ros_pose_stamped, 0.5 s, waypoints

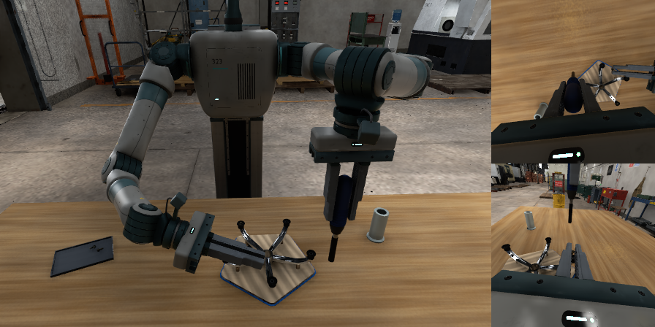R 719 51 117, 16 95 -27, 98 -19 -6, 8. L 730 205 247, 0 0 -100, 0 -100 0, 31. Camera 1173 22 586, -89 1 -46, 2 100 -1
right_pose: {position: {x: 0.7190, y: 0.0506, z: 0.1172}, orientation: {x: -0.625, y: -0.496, z: -0.450, w: 0.401}}
right_gripper: {position: 0.0084}
left_pose: {position: {x: 0.7304, y: 0.2046, z: 0.2467}, orientation: {x: 1.000, y: 0.001, z: 0.001, w: 0.001}}
left_gripper: {position: 0.0310}

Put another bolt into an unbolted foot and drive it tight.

right_pose: {position: {x: 0.7276, y: 0.0765, z: 0.0988}, orientation: {x: -0.597, y: -0.500, z: -0.480, w: 0.404}}
right_gripper: {position: 0.0000}
left_pose: {position: {x: 0.7302, y: 0.2047, z: 0.2476}, orientation: {x: 1.000, y: 0.001, z: 0.001, w: 0.001}}
left_gripper: {position: 0.0150}
